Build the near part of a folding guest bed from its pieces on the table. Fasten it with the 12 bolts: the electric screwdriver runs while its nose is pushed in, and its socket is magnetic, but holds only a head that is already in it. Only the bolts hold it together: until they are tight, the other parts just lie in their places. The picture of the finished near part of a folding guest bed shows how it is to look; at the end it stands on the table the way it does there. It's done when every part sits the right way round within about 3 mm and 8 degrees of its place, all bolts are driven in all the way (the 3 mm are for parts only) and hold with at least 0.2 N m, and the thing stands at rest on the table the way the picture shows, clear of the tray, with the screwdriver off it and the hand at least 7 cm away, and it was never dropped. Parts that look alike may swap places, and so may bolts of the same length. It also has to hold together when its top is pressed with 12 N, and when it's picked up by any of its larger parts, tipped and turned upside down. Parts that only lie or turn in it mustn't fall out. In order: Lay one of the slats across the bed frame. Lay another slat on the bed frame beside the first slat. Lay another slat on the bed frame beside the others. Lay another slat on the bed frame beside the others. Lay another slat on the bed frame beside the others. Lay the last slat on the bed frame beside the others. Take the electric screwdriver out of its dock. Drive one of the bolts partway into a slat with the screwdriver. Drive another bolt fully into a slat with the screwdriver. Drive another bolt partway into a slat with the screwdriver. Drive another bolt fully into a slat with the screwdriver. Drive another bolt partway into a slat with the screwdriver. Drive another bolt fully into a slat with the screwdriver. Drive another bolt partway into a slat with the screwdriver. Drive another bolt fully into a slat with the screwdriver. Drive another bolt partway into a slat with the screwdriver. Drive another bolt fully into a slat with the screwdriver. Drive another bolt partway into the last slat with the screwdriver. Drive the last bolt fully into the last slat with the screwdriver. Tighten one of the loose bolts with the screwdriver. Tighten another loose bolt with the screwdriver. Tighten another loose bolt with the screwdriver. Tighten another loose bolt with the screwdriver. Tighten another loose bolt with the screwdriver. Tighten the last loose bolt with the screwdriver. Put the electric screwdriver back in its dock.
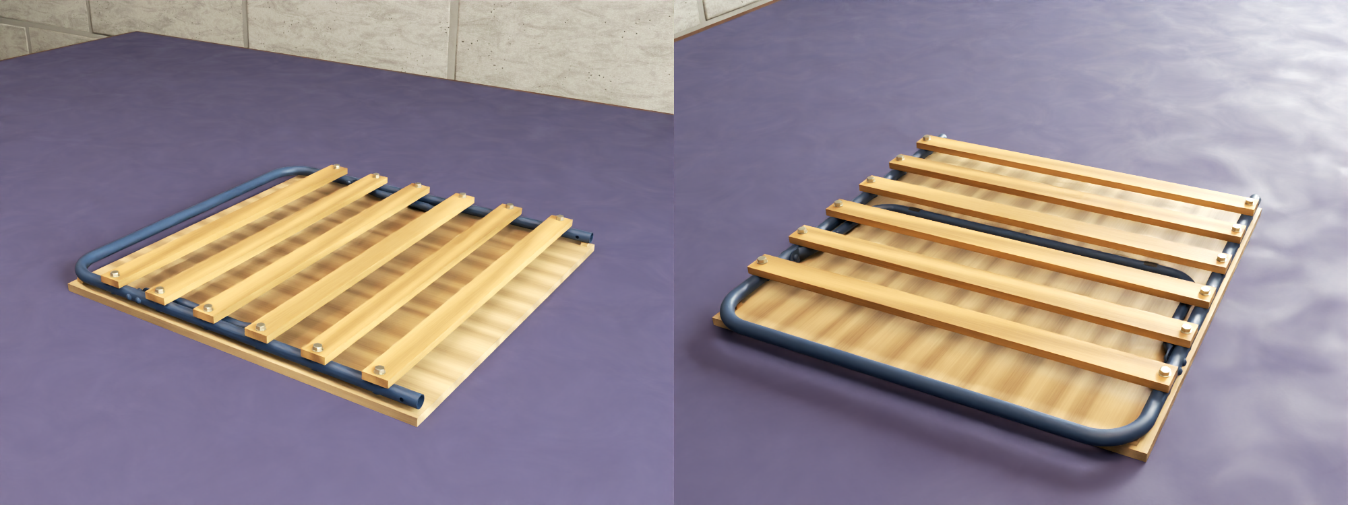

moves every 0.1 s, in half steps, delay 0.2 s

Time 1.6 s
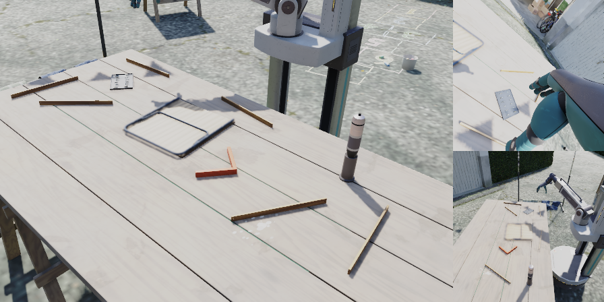C534 R419633723501600500432500426093t515490622i521603619m504605623r487605619l472601598e458591744

R499500497
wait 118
Ri498500500m500490501r500496501
Ri496500500m500468497r500473503l501488505
Ri495500500m501444480r501446490l504462505
Rm502449469r503439468l507441489
Rm501469474r504457458l508448470
Rm501489486r502482473l505471473
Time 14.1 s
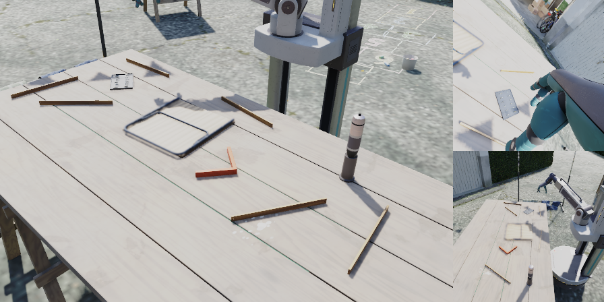C534 R419633723501600500432500426076t515490622i517603619m505558613r488562617l474574605e459591744

Rm501495492l503491484
Rm501497493r500499497
Rr501499497l502499498
Rm500499498l501499497
R498506499t500503500i500498501r500499496l502500496
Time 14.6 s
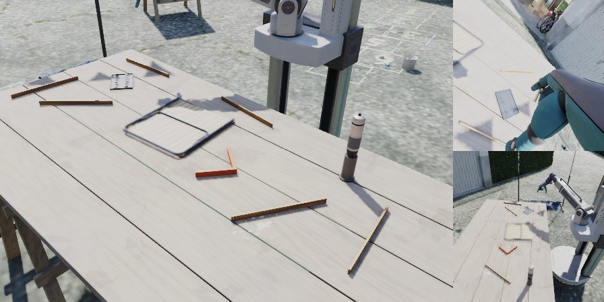C534 R419633723501600500432500426065t515490622i516603619m506537588r491532582l480533575e459591744

R496520501t500506500i499495502l501500497
R492540504500498500500t500509500i499492502
R489562509501498503500t500510500i500490502
R485580512501498503500t500510498i500490499
R485592514501498503500t500511490i500492494
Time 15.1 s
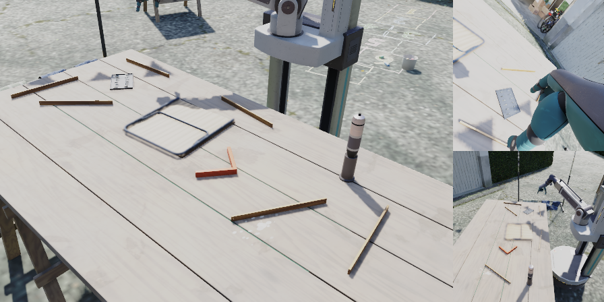C534 R418638724501600500433500426054t515498622i515596621m506537587r491531578l481532571e458595745

R485596514501496503500t500511487i500492489
R485596514501496504500t501509488i501491486
R483596511t501509492i501490490
R483596511501498503500t501509495i501490495
R483596511501496503500t501505497i501497498
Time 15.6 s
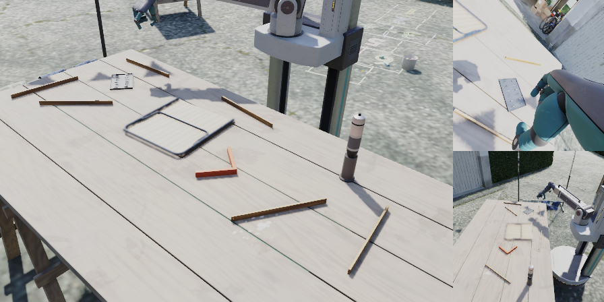C534 R414663728498600500435498424029t516515608i516580608m506537587r491531578l481532571e456615748

R485594512501496504500t501504498i501497499
R488588511t500501500i500497499
R490572509501498503500t500509498i501489497m500499497r500499497l501500498
R493554508501498503500t501517495i503481492m500498496r500499496l502499496
R494536504t502520492i504481490m500498496r500499496
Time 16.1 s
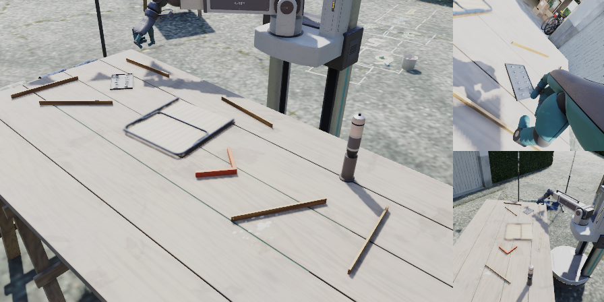C534 R411687731496600499437497422016t517523604i517572605m506536587r491531578l481532571e452635751

R495524502t500493501i499508503m500501503r500501502l500501502
R496514501m500501503l500501502
R498510499i497514507m500502503l500501502
Rm500501501l501500501
hold
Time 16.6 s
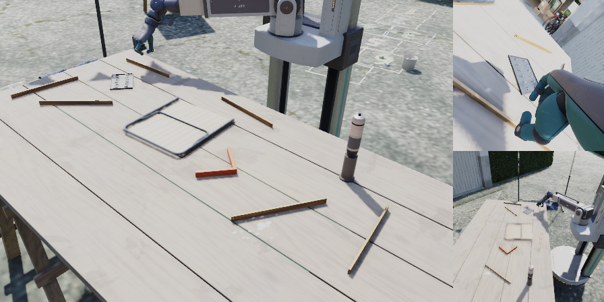C534 R409695733495600500438496422010t517527603i518569604m506536586r491531578l482532569e451643753

hold
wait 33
R500504500
R501518503
R504536506
R506552506502502501500
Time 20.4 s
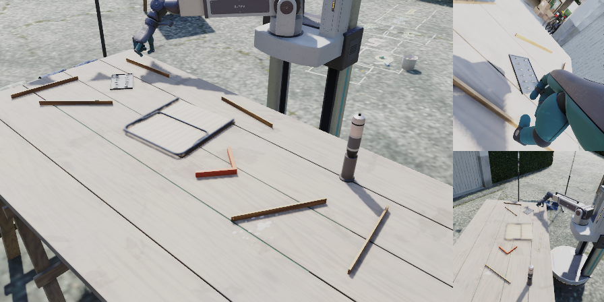C534 R410696733495600500438497422015t517524604i517571605m506537587r491532578l482532570e451644753

R507558505
R504548501
R502534501500500500500
R498520499
R499514497
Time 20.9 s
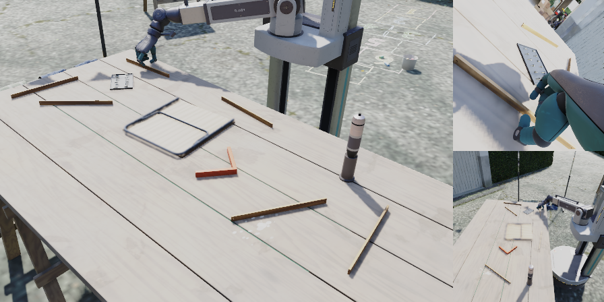C534 R411708734494600500437497422015t517524604i517571605m506537587r491532578l482532570e453654754

hold
hold
hold
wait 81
R496500494
R487500487
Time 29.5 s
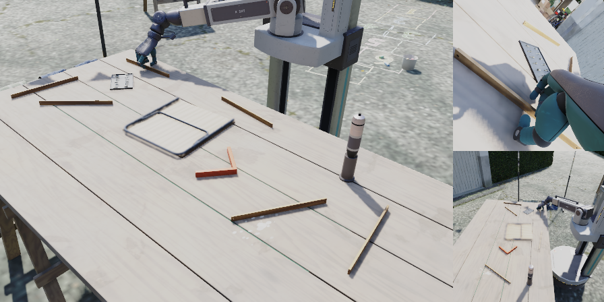C534 R411711734494600500437497422015t517524604i517571605m506537587r491532578l482532570e452657754

R485500482
R487500483
R490500486
R491500489
hold
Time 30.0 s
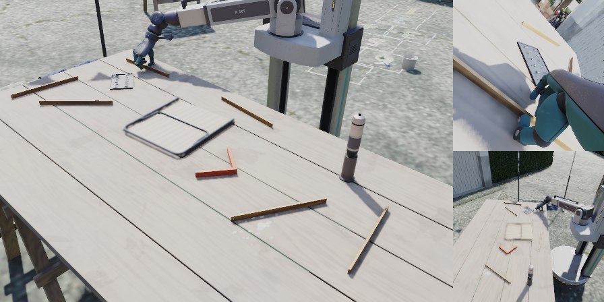C534 R408711731495600500437497422015t517524604i517571605m506537587r491532578l482532570e450657752

Ri500499500
R503500503
R506502508t500505499i501495498m500499499r500499498l500500499
R506502508t501510497i502489495m500498496r500499496l501499497
R505502504t501514495i502486493m500498496r500499496l502499496
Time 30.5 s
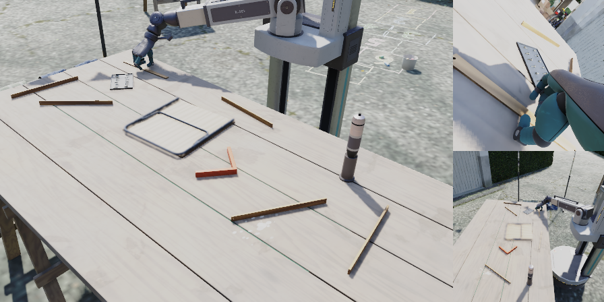C534 R408711731494600500437497422014t517524604i517570605m506537587r491532578l482532570e449657751

R504502501t500498501i499504502m500501502r500500501l500501502
Rm500501503l500501502
Rm500501503r500501502
Rl500501502
hold
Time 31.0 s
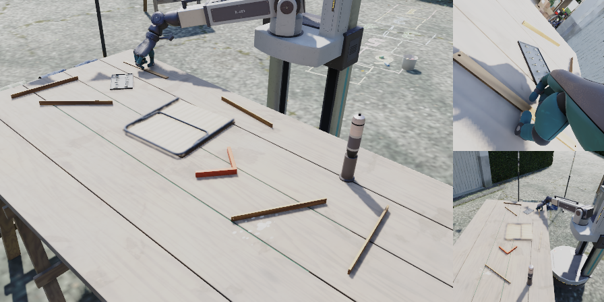C534 R409711732494600500437497422008t518528603i518567605m507536586r491531578l482532569e451657752

hold
Rl500500501
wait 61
R501504498
R501506498
R499506497
R499506497
R501508498
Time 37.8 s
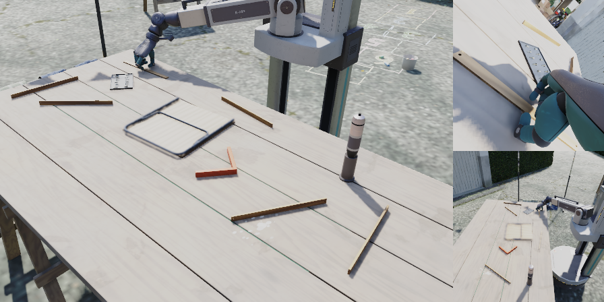C534 R409712732494600500437497422011t518527603i518569605m507536587r492532578l482532571e451658752

R501508498
R501508498
R499508497
R499500497
hold
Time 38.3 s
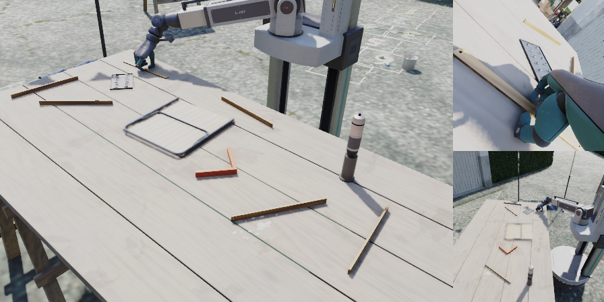C534 R409713732494600500437496422011t518527603i518569605m507536587r492532578l482532571e451659752

Ri500501501
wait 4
Rt500501501i500498500
R501502498t500502500i500498499m500500499l501500500
Rt500504499i500496498m500499496r500499496l501499497
Rt500504499i501495499m500498496l502499496
R498502499t500503499m500498496r500499496l502499496
Rt500503499i500497499m500498496r500499496l502499496
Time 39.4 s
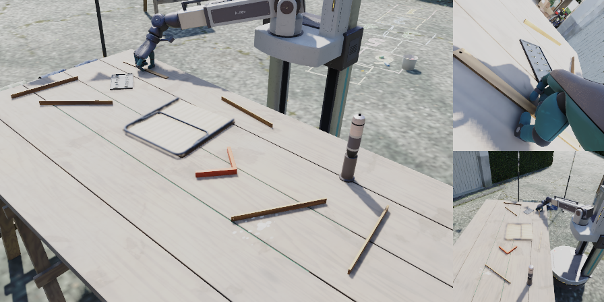C534 R409713732494600500437497422008t518528604i518567604m507536585r492531577l482532570e451659752

Rt500503499i500497499m500498496r500499496l501499496
Rt500503500m500499496r500499496l501499496
Rt500503500i500497500m500499496r500499496l501500497
Rt500503500m500499496r500499496l501500498
Rt500504499i500496499m500499496r500499496l500500498
